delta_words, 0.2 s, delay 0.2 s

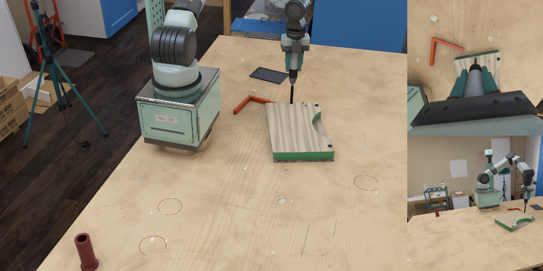R 292 798 1514, 0 100 -1, 100 0 -2, 32. Camera 1749, -3 58 81, 100 5 0

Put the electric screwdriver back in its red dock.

R left 1 up 1 tipaway 0 close 32
